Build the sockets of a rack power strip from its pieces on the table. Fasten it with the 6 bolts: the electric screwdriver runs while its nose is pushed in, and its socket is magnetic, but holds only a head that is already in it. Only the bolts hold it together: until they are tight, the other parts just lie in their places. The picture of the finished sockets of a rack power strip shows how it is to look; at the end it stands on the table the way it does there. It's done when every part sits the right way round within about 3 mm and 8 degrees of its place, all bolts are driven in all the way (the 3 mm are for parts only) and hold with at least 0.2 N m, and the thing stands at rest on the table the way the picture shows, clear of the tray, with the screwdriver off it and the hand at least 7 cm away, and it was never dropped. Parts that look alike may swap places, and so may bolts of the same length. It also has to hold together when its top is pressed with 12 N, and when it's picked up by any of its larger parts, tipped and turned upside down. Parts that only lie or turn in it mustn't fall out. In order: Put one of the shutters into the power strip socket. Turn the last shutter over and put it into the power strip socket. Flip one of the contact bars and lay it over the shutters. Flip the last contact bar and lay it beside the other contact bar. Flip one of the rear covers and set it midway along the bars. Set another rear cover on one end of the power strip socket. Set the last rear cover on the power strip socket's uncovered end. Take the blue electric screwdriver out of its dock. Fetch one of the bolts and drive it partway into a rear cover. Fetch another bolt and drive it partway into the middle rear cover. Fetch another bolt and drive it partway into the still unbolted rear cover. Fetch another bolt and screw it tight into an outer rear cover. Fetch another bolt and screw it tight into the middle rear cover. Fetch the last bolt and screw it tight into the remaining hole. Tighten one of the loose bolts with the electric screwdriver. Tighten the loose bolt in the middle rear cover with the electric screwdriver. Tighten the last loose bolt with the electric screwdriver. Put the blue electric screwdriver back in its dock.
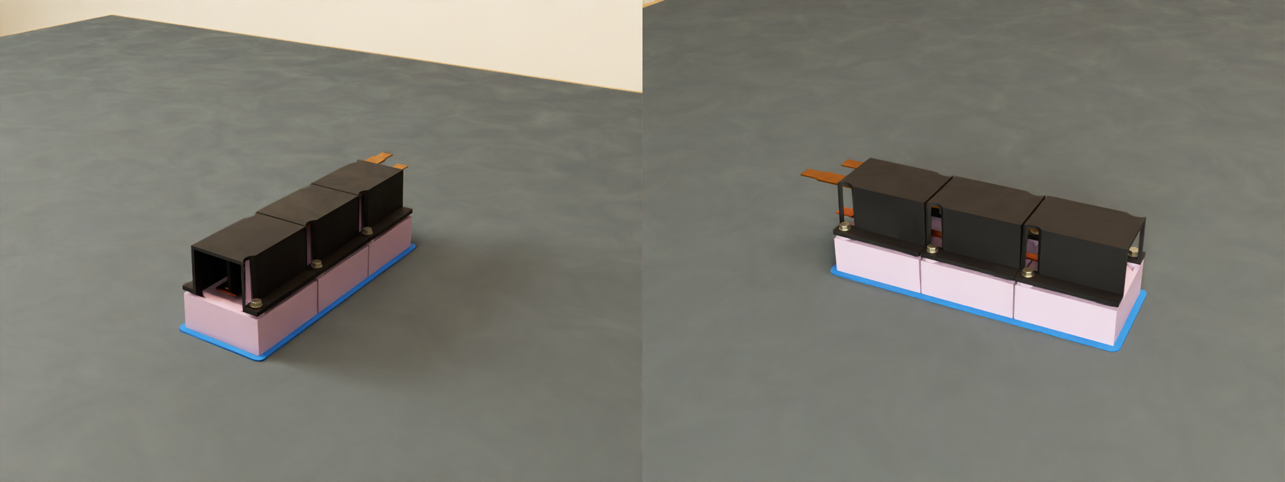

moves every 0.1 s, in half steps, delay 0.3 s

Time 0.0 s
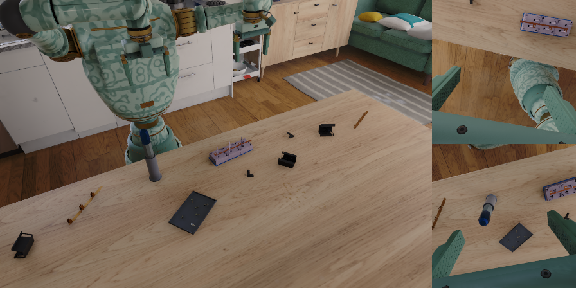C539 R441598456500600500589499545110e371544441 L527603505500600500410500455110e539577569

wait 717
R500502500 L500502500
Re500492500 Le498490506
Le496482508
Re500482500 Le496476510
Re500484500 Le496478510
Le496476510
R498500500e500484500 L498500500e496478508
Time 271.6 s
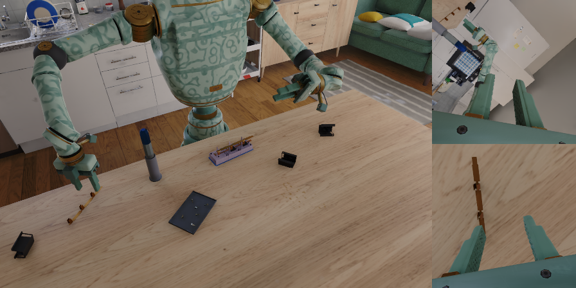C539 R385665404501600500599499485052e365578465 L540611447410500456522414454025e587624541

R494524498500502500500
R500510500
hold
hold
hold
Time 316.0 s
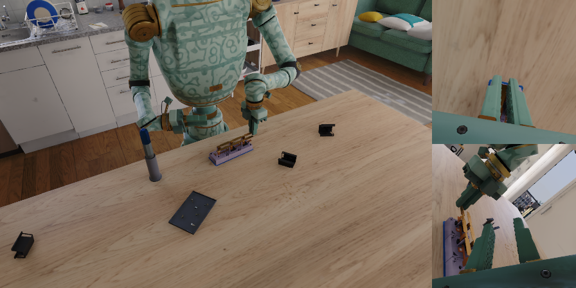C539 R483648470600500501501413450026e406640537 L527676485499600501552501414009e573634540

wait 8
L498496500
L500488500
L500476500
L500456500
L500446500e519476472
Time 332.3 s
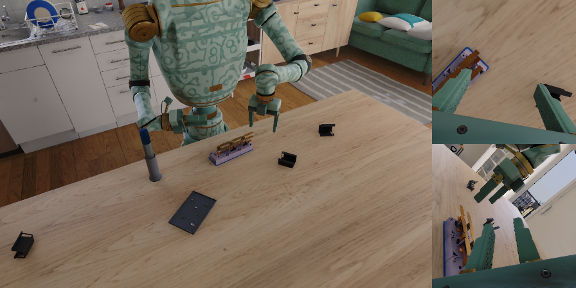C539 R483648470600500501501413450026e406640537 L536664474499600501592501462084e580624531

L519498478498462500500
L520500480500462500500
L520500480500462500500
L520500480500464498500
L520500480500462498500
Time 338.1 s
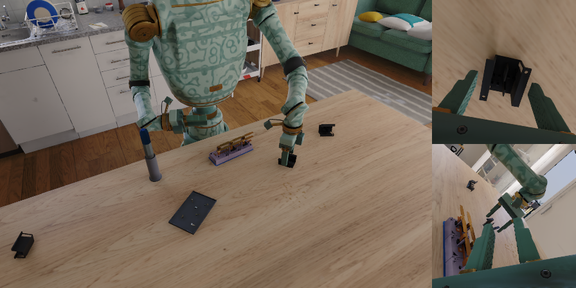C539 R483648470600500501501413450026e406640537 L559683449499600499548501588068e573623522

L500500500500500500460
L498500500500500500460
L500498500500500500460
L500498500500500500490
L500498500500500500490
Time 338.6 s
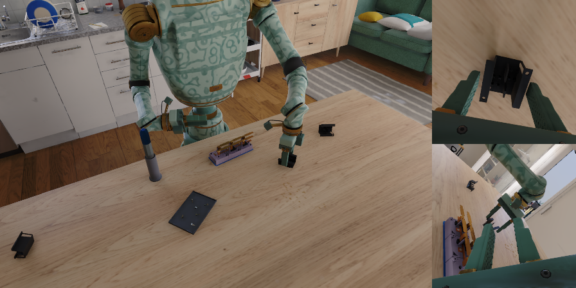C539 R483648470600500501501413450026e406640537 L559683449500600499548501588054e573623522

L500500500500500500490
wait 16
R500498500500500500534 L500498502
R504496502494498498500 L500484502
R508494504486496496500 L500466502
R512492504480496494500 L496448504502496506500
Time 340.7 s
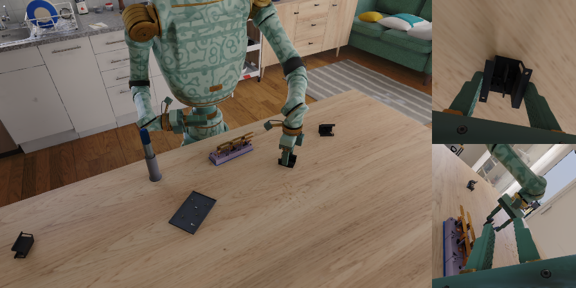C539 R483648470600500501501413450027e406640537 L559683449499600499548501588053e573623522

R516488504474496493500 L492436510504492512500
R520486506470494493500e526508495 L484442518504488520500
R520486508470494493500 L479456524507484528500
R520488508470494493500 L477468527509482532500
R518488508470494493500 L475472527507480534500
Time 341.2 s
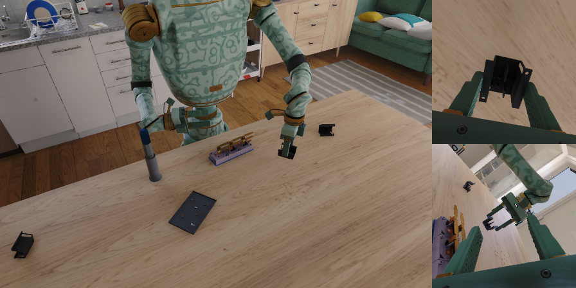C539 R486646471600496505498406466060e408642536 L558671450494600500545503589053e576621522

R518488508470494495500 L475474527507480534500
R518488508470494495500 L477472527507480532500
R520486508470494493500e526506491 L475472525509480532500
R520488506470494493500 L475472525509480532500
R520488506470494493500 L475472525507480534500
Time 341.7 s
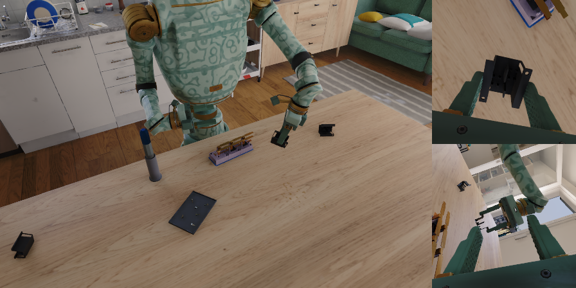C539 R491643472599492511493401491060e414643534 L552664457468595502529508595053e582621528

R520488508470494493500 L475474527507482534500
R520488508472496493500 L477474525507482532500
R520488508470496493500 L477472523507482532500
R520488506470494493500 L479472524507480532500
R518488506470494493500 L481472522507480532500
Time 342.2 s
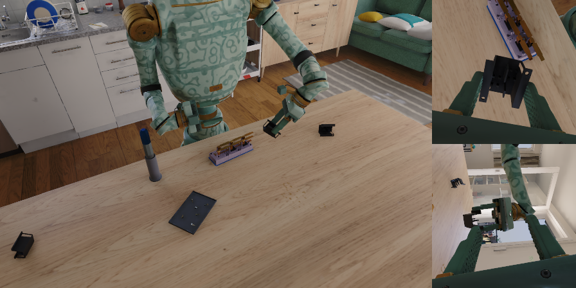C539 R497640474597490520485403521060e419645531 L545656464440580499506507600053e586622536

R516490506470494493500e502506480 L481472522507482532500e495522542
R516490508470494495500 L479472522507482532500
R518490506470494495500 L479472522507482532500
R518488508470494493500 L480472520507482532500
R518490508472494493500 L480470520505480532500
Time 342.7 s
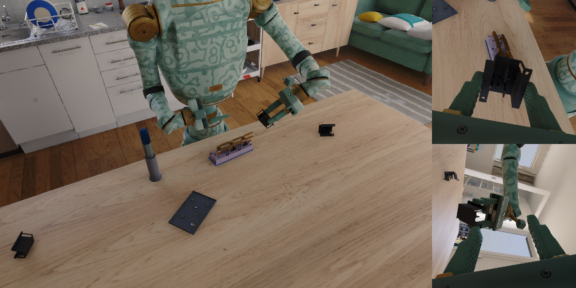C539 R502637475595490528477414546060e423646528 L539649470420559490487499599053e587626547

R518490508472494493500 L480470520505480532500
R520490508470494493500 L483470522507482532500
R520492508470496493500e502502480 L483470522507482532500
R518492508470496493500 L483472522507482532500
R518490508470494493500 L481472522507480532500
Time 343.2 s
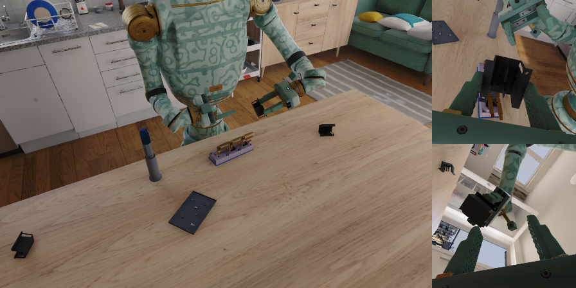C539 R508634477593492536469432566060e426647523 L534642476409535477471488595053e584631560

R518488506470494493500 L482472520505480532500
R518490504470494493500 L486472520505482532500
R514492504476496495500 L488476518505486526500
R510494504484498496500 L490482512502490518500
R506496502492498498500 L494490506502494510500
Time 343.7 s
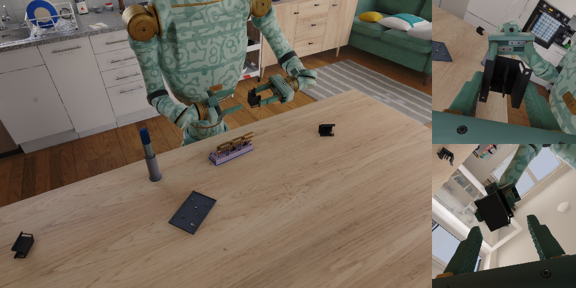C539 R513632478591497542461456581060e429648518 L529634482408510461460472587053e577636574

hold
L500500500500500502500
hold
hold
hold
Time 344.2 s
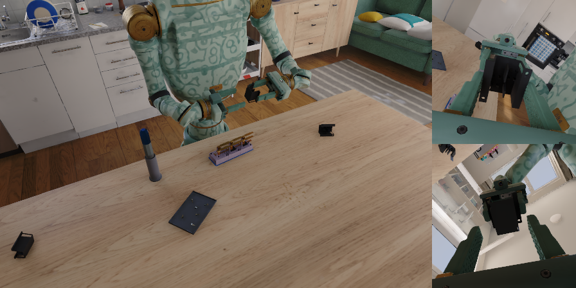C539 R515631479590499544458466584060e431648516 L528631484411500455458465584053e572637581

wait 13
R500500500498500500488
R508498504498500502500
R518496510498500504500e498500494
R528494513498500506500
R534496517498500506500e508500492
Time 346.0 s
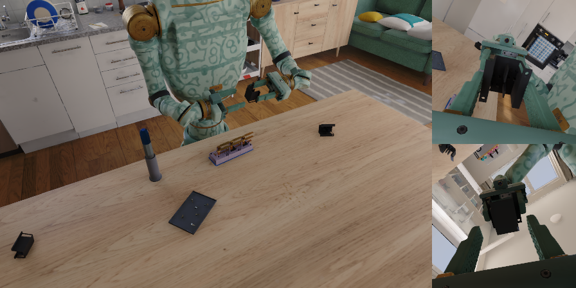C539 R515631479590499544458466584048e431648516 L528631484410499455458465584053e572637581

R532498517498500504500
R526500515e504500496
R520500512
R514500506
R508498504
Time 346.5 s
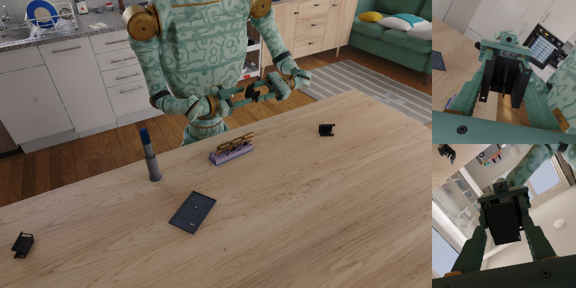C539 R522630482589504545459466585048e433648515 L528631484410499455458465584053e572637581

R502500502
hold
hold
R500500500500500500460
R500500500500500500460
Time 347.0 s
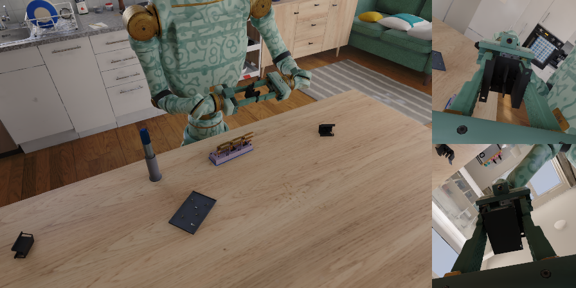C539 R526630484589504544460466585048e434648515 L528631484410499455458465584053e572637581

R500498500500500500490
R500498500500500500490
R500498500500500500490
hold
L498500502
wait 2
R500500500
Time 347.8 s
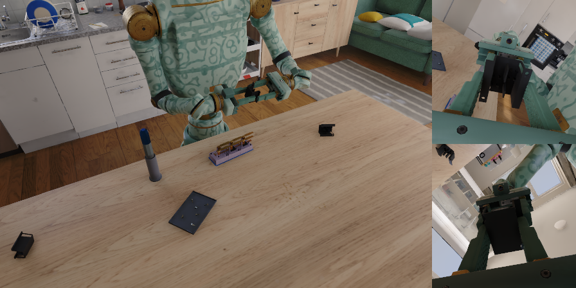C539 R526630484589504544460466585037e434648515 L528631484411499455458465584053e572637581

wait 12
L498500500500500500519
hold
hold
hold
R494498498 L502498502
R476498489498500502500 L506500504
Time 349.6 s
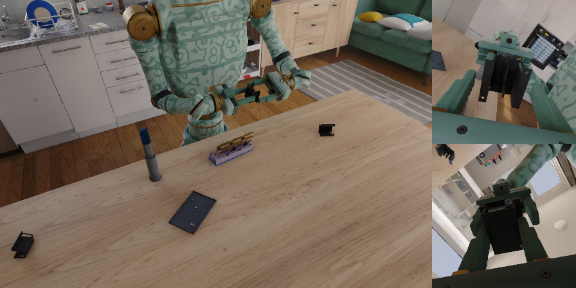C539 R526630484589504544460466585037e434648515 L527631484411499455458465584072e572638581

R460502481496498504500 L510500506
R462512481490494514500 L514498508
R474522485483492522500 L518498510
R486526490479492526500e485496452 L520500510
R492528494477492527500 L520500510
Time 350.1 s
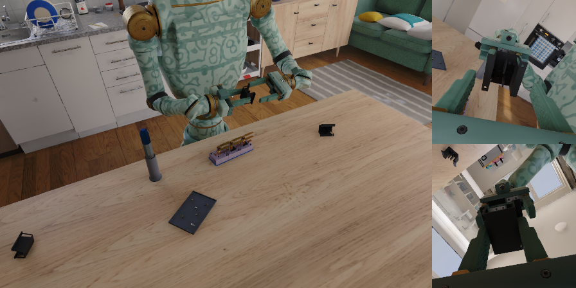C539 R520631481589508545460466585037e429648512 L529631485411499455458465584072e572637582

R492528494477492529500 L520500510
R490528492479492528500 L520498510
R490526492479492528500 L520498510
R490526492479492528500e499488452 L520498510
R488524492479492526500 L514500508
